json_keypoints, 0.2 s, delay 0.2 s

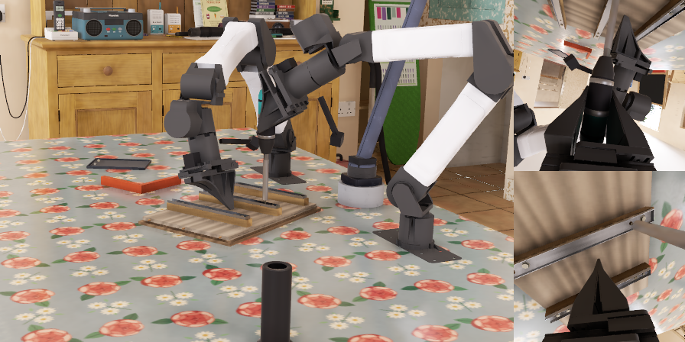R 319 28 32, -10 29 -95, -43 85 31, 0. L 256 57 192, 53 -67 -52, 78 63 -2, 34. Camera 938 1542 473, -40 -89 -22, -92 40 2
{"right": {"points": [331.6, -7.0, 146.0, 323.7, 19.8, 28.8, 315.1, 36.8, 35.0]}, "left": {"points": [193.2, 138.0, 254.6, 277.5, 74.5, 191.4, 235.1, 40.5, 192.4]}}

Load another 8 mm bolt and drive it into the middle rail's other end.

{"right": {"points": [331.5, -7.2, 146.1, 323.7, 19.8, 29.0, 315.2, 36.8, 35.2]}, "left": {"points": [192.6, 138.8, 251.5, 272.9, 72.1, 188.2, 238.5, 44.6, 189.0]}}
